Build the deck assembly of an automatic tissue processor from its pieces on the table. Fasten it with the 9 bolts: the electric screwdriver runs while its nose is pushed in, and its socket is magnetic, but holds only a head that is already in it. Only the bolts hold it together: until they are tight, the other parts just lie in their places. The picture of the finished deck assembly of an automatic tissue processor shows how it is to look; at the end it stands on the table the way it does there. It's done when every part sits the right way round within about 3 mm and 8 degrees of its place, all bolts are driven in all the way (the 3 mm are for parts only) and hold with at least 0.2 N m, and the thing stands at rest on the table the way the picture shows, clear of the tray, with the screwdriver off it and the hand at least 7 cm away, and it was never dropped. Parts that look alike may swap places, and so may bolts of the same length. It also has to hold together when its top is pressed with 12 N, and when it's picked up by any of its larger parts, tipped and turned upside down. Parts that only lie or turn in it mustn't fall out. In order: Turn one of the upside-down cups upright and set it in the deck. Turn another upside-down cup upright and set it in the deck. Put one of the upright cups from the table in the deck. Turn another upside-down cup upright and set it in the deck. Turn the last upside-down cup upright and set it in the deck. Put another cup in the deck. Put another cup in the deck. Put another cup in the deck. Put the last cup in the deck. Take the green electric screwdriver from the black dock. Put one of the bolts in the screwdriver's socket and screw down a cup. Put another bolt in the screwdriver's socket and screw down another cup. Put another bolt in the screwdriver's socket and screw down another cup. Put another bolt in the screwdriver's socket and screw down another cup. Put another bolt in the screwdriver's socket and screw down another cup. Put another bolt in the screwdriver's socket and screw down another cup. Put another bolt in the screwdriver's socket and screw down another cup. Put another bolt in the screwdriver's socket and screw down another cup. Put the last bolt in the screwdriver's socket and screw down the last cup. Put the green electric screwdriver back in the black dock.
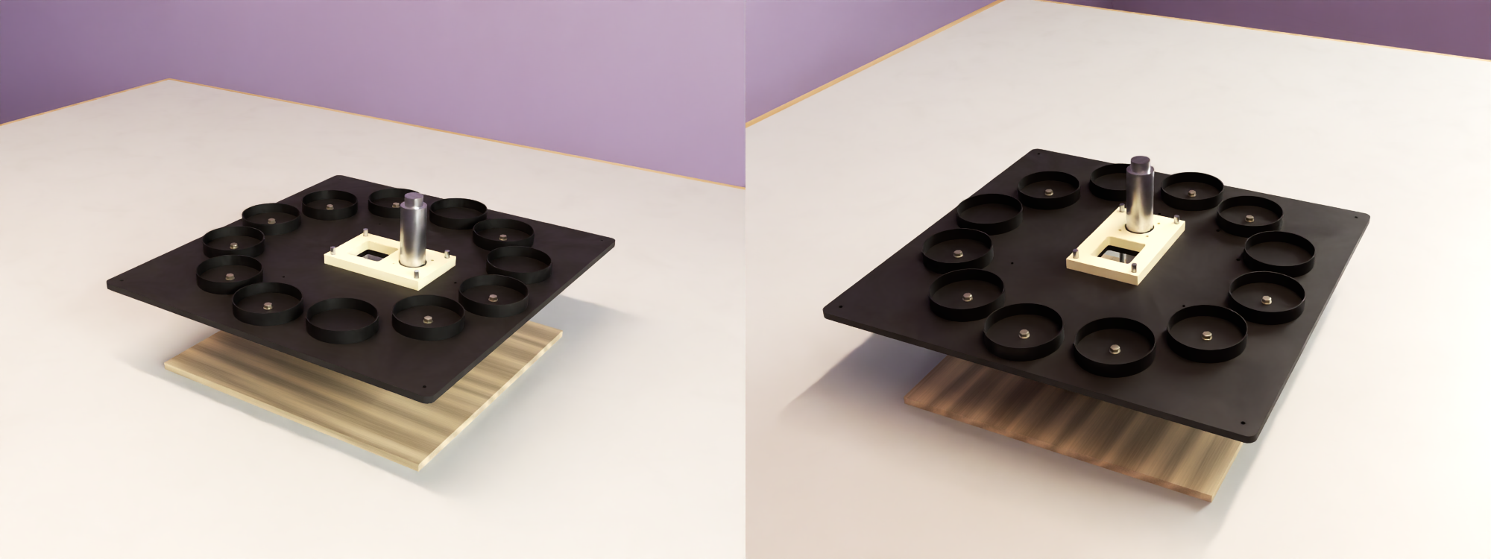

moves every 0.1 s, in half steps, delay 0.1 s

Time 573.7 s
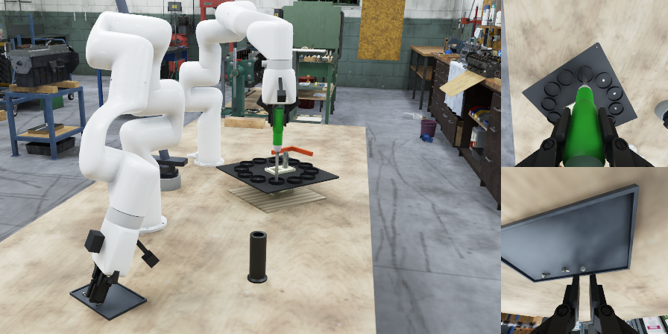C517 R422642478466591478555500417012e434514562 L523580624501600500400501497034e470516717

L500500500
hold
L500502500
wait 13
L500504500
L500506500
L500508500
L500508500
L499508503
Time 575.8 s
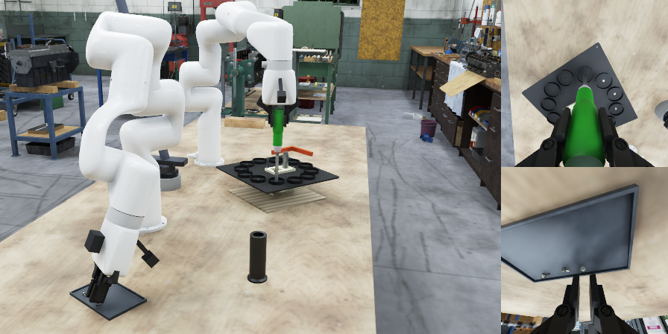C517 R422642478466591478555500417012e434514562 L523580624501600500400501497034e471516717

L499508503
L499508503
hold
hold
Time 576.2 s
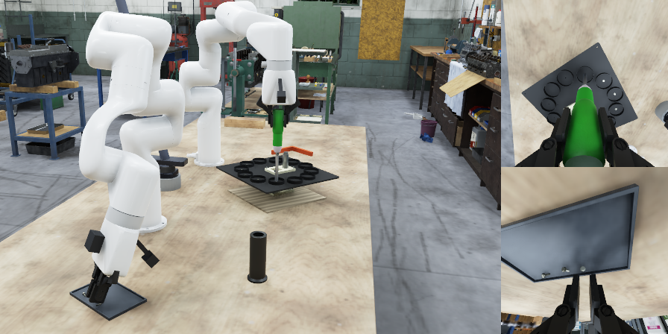C517 R422642478466591478555500417012e434514562 L523581624502600500400502497034e470516718

hold
hold
hold
L498508501e510500505
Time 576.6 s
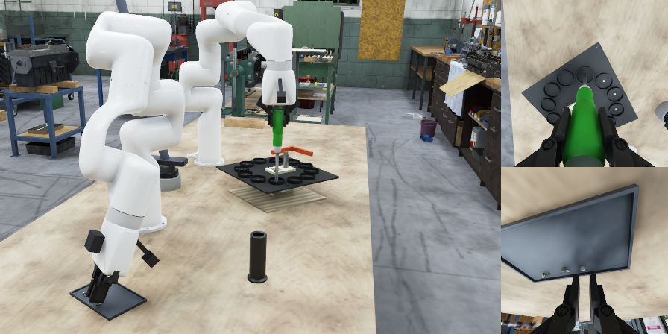C517 R422642478466591478555500417012e434514562 L523581624502600500400502497034e470516718

hold
L501508502
L501508502
hold
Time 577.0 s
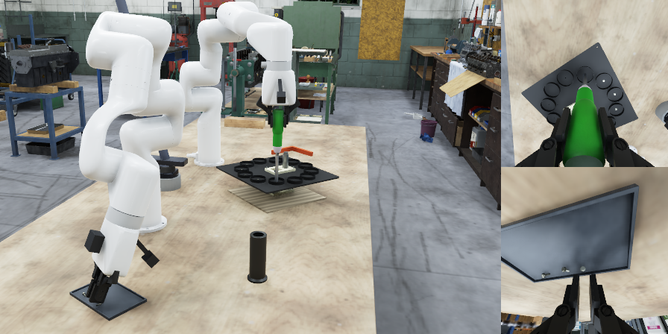C517 R422642478466591478555500417012e434514562 L523581624501600500400501497034e472516718

L498510501
hold
hold
hold
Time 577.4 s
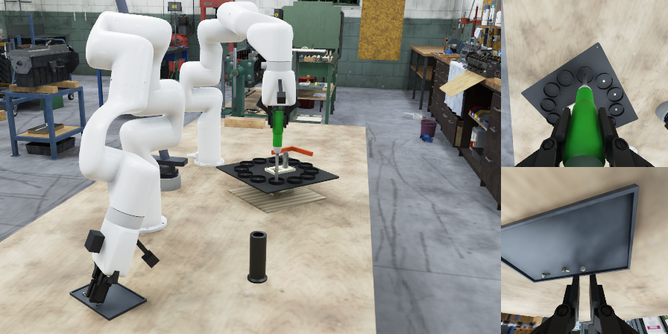C517 R422642478466591478555500417012e434514562 L523581624502600500400502497034e472516718

hold
hold
R499502498500498500500 L501510502
R497504497500496500500
